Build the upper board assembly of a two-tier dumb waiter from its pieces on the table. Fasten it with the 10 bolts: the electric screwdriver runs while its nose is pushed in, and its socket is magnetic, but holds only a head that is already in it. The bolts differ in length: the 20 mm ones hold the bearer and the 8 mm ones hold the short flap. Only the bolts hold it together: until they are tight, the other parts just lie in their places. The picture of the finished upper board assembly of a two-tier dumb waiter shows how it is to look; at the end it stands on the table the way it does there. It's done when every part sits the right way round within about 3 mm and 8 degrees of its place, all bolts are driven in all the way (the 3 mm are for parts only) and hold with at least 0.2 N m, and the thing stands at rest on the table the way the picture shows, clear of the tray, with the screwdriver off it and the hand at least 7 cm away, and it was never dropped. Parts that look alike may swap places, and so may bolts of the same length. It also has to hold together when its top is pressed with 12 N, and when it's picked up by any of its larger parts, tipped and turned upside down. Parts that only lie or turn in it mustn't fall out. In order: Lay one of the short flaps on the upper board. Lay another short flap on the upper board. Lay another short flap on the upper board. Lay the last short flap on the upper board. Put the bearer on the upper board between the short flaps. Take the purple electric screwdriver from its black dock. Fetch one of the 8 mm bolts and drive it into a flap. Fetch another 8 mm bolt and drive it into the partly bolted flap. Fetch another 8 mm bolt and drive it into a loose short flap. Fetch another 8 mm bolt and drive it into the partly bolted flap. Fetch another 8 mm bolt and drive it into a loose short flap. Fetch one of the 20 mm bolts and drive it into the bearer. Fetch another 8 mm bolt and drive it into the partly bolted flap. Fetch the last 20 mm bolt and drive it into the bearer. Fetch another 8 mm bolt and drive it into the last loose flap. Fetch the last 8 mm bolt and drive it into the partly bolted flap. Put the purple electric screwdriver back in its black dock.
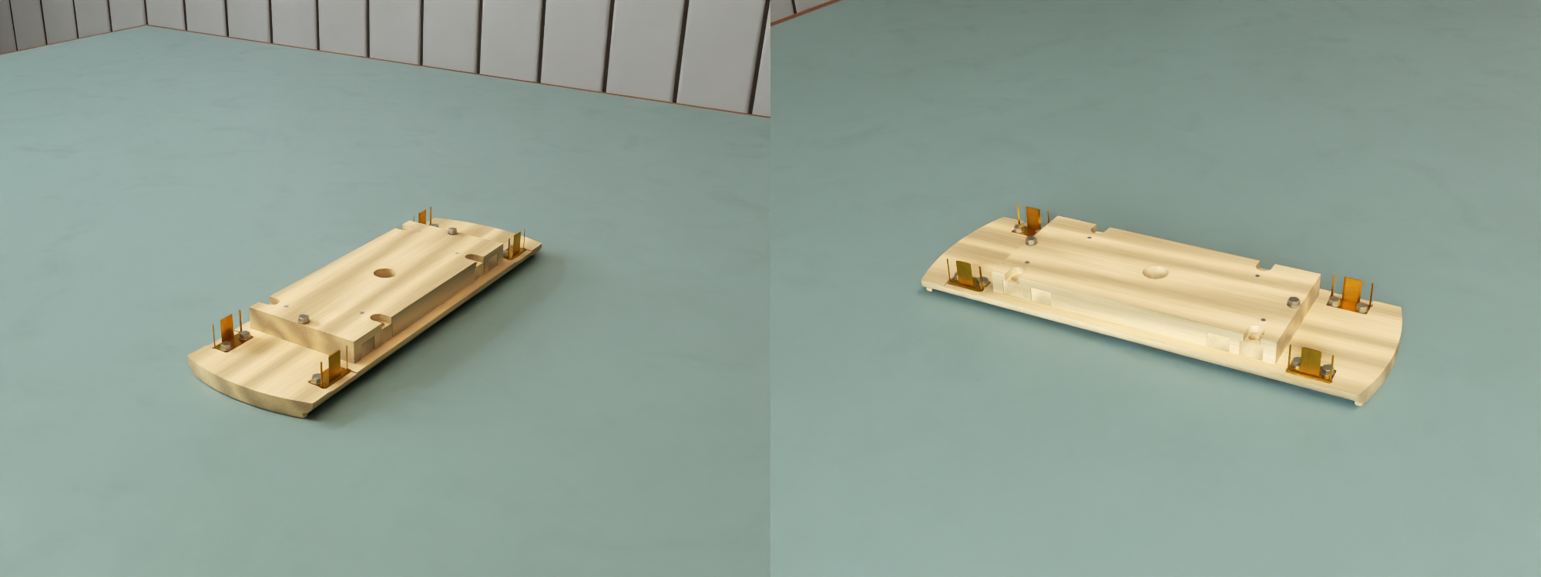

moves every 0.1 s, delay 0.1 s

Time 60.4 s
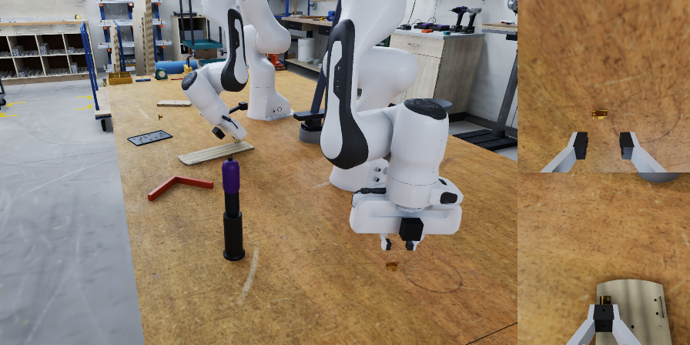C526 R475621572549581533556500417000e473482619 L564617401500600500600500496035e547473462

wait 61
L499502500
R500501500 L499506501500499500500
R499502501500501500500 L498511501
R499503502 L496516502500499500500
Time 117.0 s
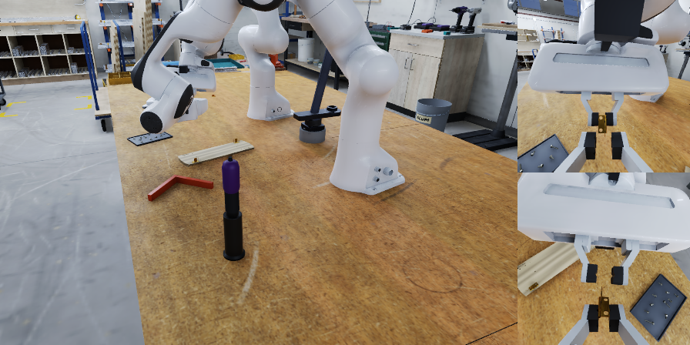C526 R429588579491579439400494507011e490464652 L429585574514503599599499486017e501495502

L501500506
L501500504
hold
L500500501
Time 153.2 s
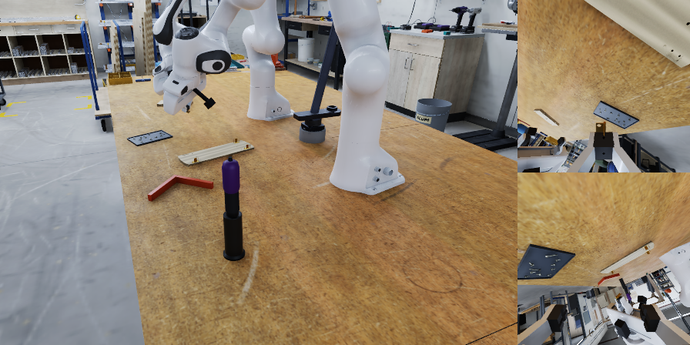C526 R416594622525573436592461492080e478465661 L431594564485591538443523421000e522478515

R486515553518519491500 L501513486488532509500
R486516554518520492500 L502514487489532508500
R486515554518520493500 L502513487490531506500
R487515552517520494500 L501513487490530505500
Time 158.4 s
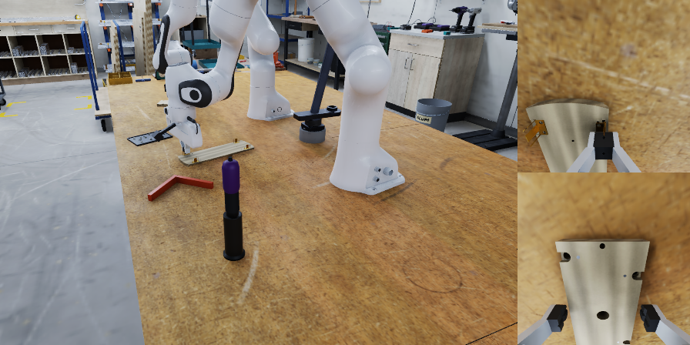C526 R391625711501600501492501400080e442486663 L432623544500600500443500582000e507490513

R500505499 L499502498
hold
R500501500
R500502500 L499501500
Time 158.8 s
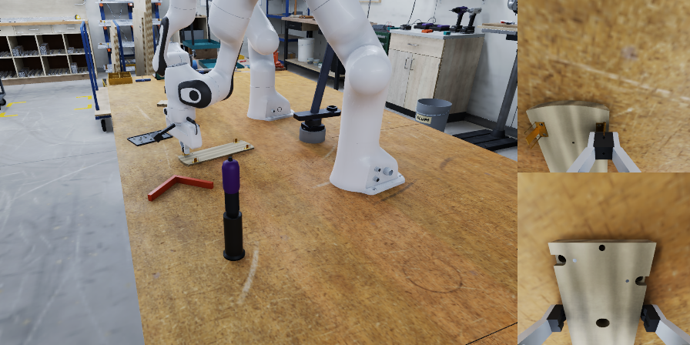C526 R391627710500600501492501400080e441486663 L431624543500600500443500582000e506490513

hold
hold
R500500500500500500460 L500501500
R501500500500500500460
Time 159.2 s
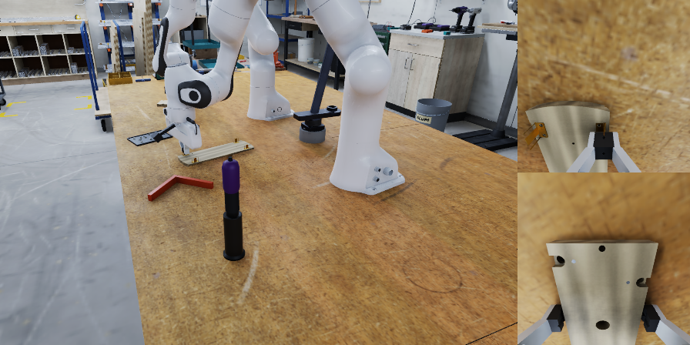C526 R391627710500600501492501400080e441487663 L431624543500600500443500582000e506490513

R501500500500500500460 L501501500
R500500500500500500460
R500500500500500500490
R500500500500500500490
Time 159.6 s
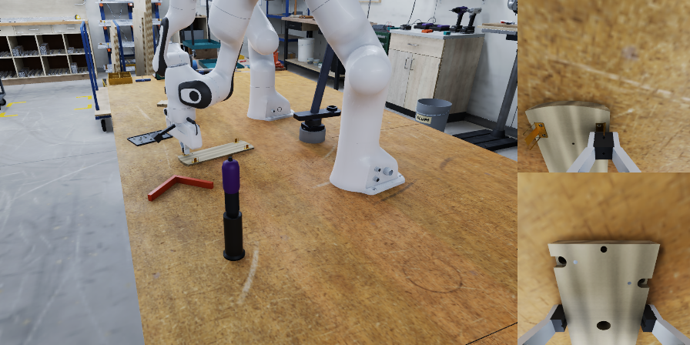C526 R391627710500600500492500400074e441487663 L432624543500600500443500582000e506490513

R500500500500500500490 L500501500
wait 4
R500499500
R500497500
R500492500
R499486500
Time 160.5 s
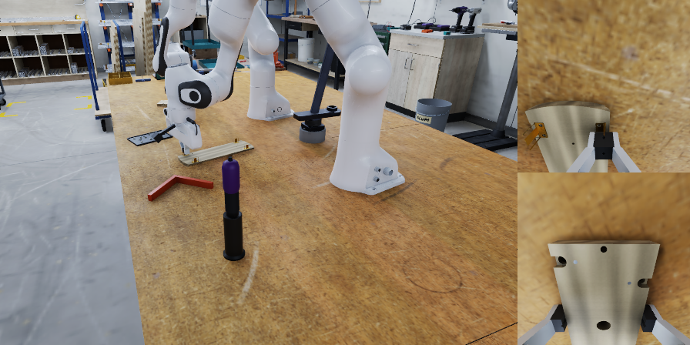C526 R391626710500600500492500400074e442486663 L432624543500600500443500582000e506490513

R499483500
R500485501
R500491500
hold
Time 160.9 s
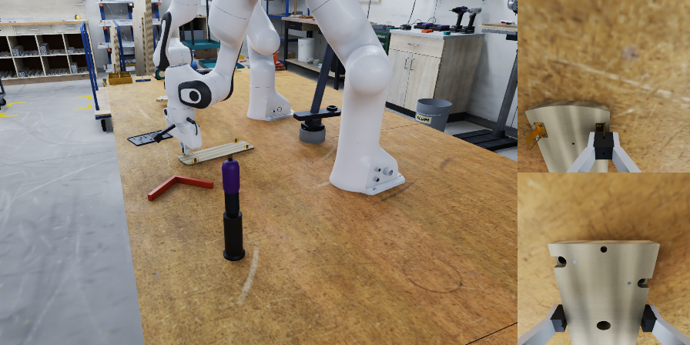C526 R391620711500600500492501400074e446482662 L432624543500600500443500582000e506490513

R500499500
hold
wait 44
R500499499 L500501500500500500514
R500497498500499500500 L500501500500500500512
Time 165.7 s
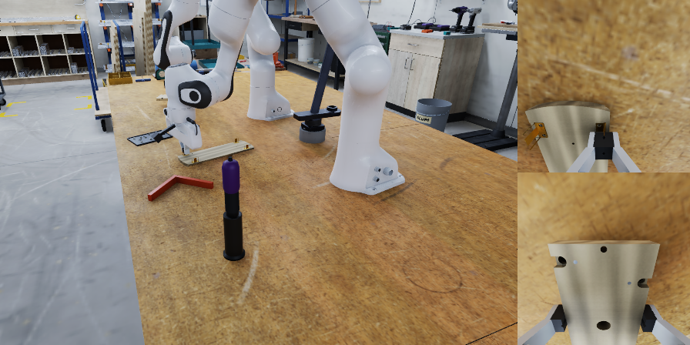C526 R391620711500600500492500400074e446482662 L431624543500600500443500582000e506490513

R499495494500496500500
R499493485500491500500
R499493475500486500500
R499493464500479500500
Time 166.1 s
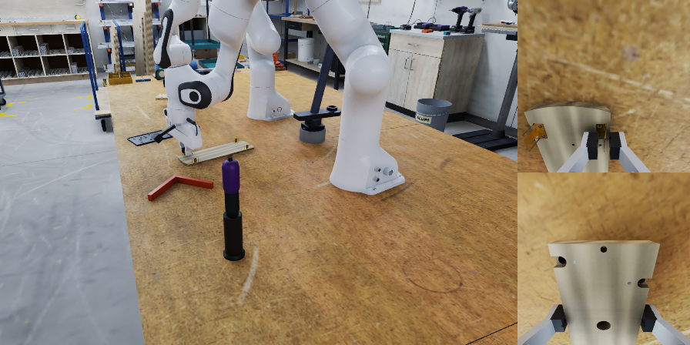C526 R391618706500600500501500400074e450479660 L432624543500600500443500582012e506491513

R501493455500474500500
R504492448500471500500e519489488 L500498500
R507492446500470500500 L500496500
R509493446499469500500 L500492501
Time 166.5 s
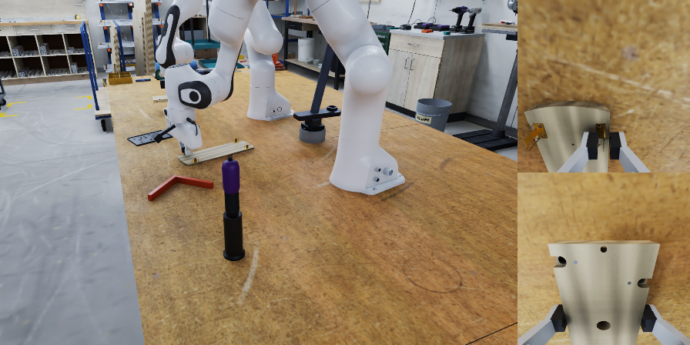C526 R392614686500600501541501409074e458474656 L432624543500600500443500582012e507490513

R510494448499469500500 L501490500
R510495449499468499500 L502487496500498500500
R511495449500468499500 L504486489501496500500
R513494450500467500500 L507484479502494501500
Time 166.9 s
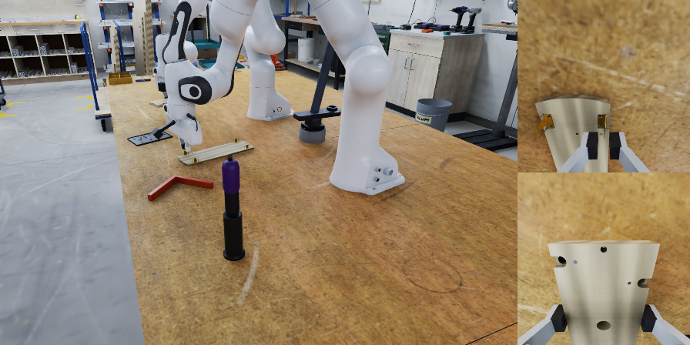C526 R396612660500600501582500443074e465471654 L432618541499600500440499580012e510486511

R515493450499466500500 L511483470503491501540
R517492451499466500500 L515482464504489501540
R518493451499466500500 L517483460504488501540
R518496452499465500500 L517484457504487501540e523482486
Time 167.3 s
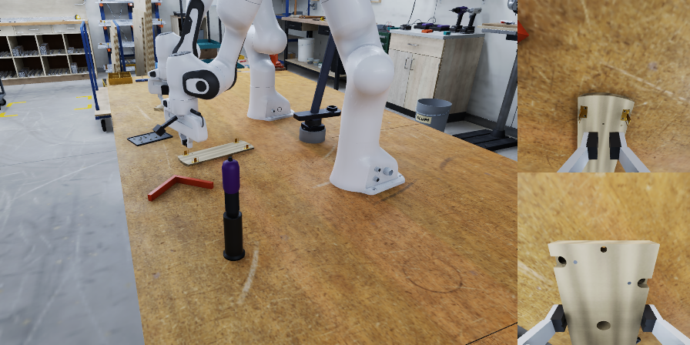C526 R402609641500600501599500485074e471468653 L437612529497600505431495572022e518478503

R519498453499464500500 L515483457504487500531
R521499454500464500500 L515481458504487500500
R521500454500465500500 L515480459504487500500
R520500454499466499500 L516479459504487499500
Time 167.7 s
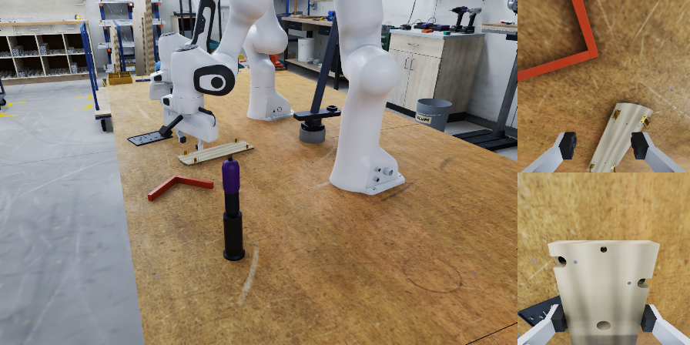C526 R412609618499600501589500545074e474468649 L445603508494599511417489554060e529471498

R519500455499467499500 L517479458504487499500
R519502453499467500500 L517480457504487500500
R520504452500467500500 L517481457504487499500
R524506452500467500500 L517481454505486499500
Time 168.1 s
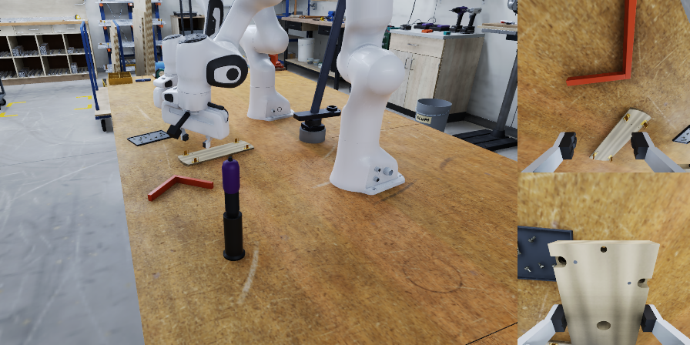C526 R419609601500600500561500579074e474470643 L451595492491598515409486538060e541466495

R526506453499468500500e501506480 L517480453505486499500
R527507454499469500500 L516479454505487499500
R527507455499470500500 L516478456505487498500
R529507458499470500500 L515479457505487498500
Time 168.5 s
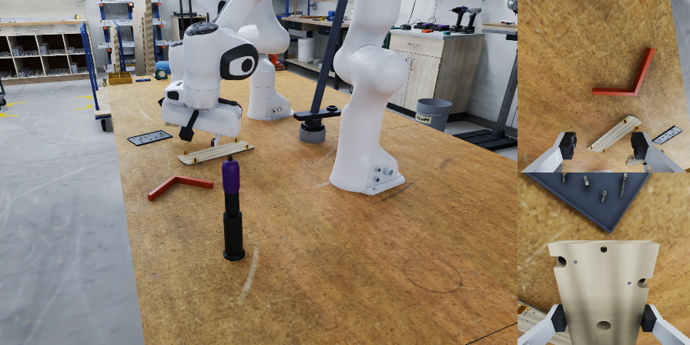C526 R430612580500600500516500599074e474473634 L458586472489597521403485518060e551464493

R531506459499471500500 L514480458505487498500
R533506460500472500500 L515481459505488498500
R533507461500473500500 L516482458505488498500
R532508464499474500500 L515481457505487498500
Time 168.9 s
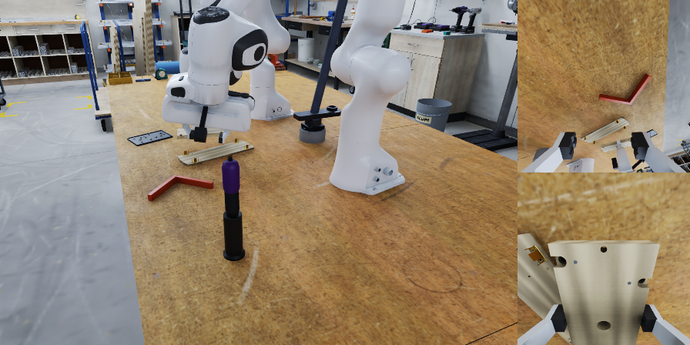C526 R443615562500600501472499596074e474477626 L465578454487596526401487498060e557463491

R529509469499477500500 L515481457506487498500
R523509477499483500500e502509484 L516481457506487498500
R516508484499489500500 L517483456506487498500
R507505492499495500500 L518483454506487497500
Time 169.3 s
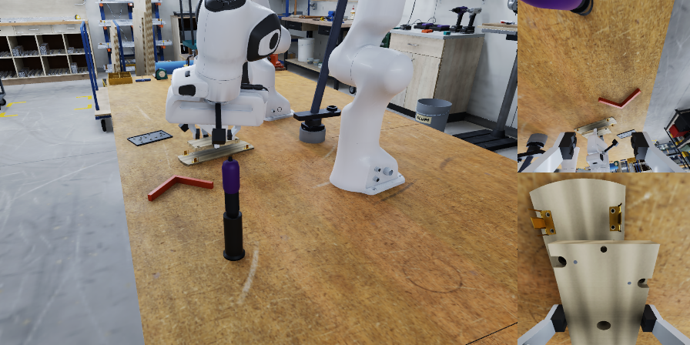C526 R454619550500600500444500583074e474481619 L471570435484594531403491477060e558464488

R502503497 L519485455506487497500
R500501500500500499500 L516487460506489497500
L512491467505491498500
R500500500 L508495477503494499500
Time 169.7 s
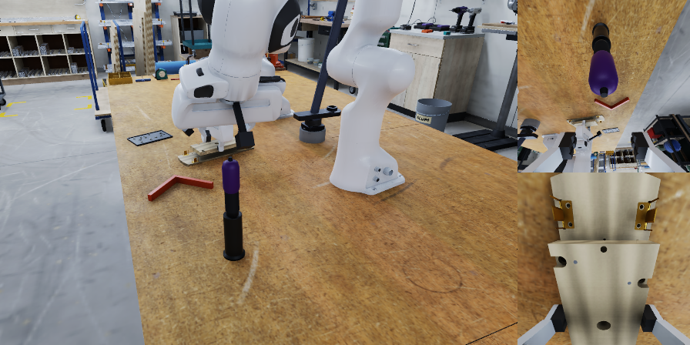C526 R456621549500600499442501581074e474481619 L478563417482591536408498460060e555465483

L505497487502496499500
L502498495
hold
hold
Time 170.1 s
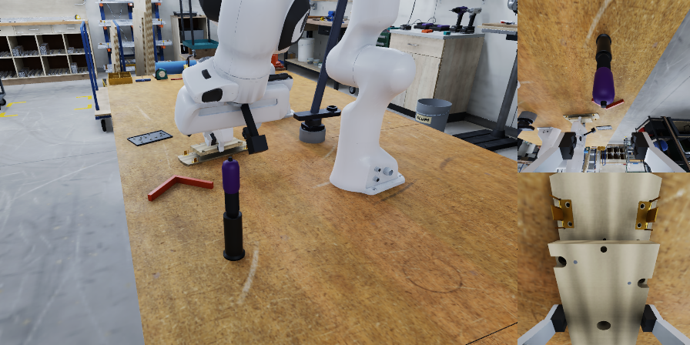C526 R456621549500600499442501581074e474482619 L480562412481591538411500455060e554465481

L499500500
hold
hold
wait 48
R500500499 L500503501
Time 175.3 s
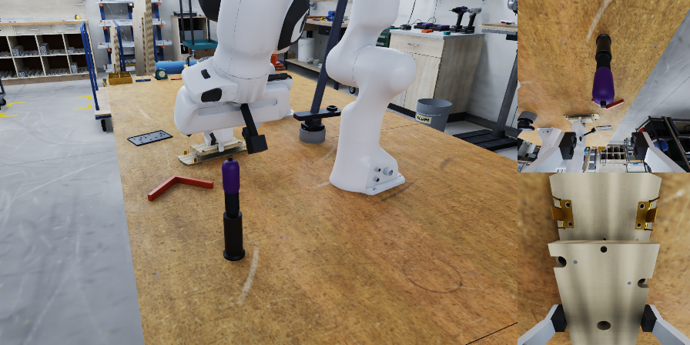C526 R456621549500600499442501581074e474481619 L480562412481591538411500455060e554465481

R500502499 L500509501
R500504499 L499515502
R499507500500501500500 L499519502
R500507500 L500521501
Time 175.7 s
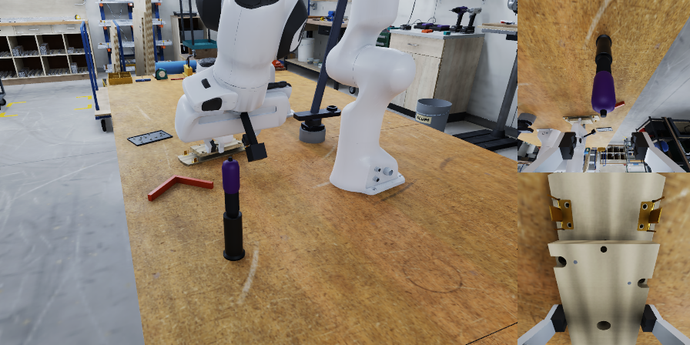C526 R455623548500600500443500582074e473483617 L480569412481591538411500455060e552466480

R500506500 L501523500
R500503499 L501522500
R500502499 L500518500
R500502499 L500514500
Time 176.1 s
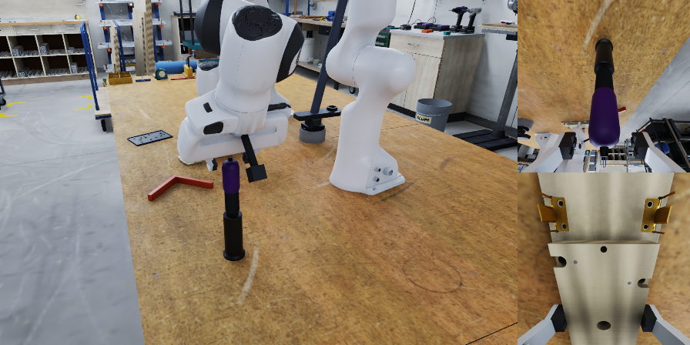C526 R455624548500600500443500582074e473484616 L480577412481591538411500455060e548467477

R500502500500500500500 L500510500
L500508500
L500504500
L500502500
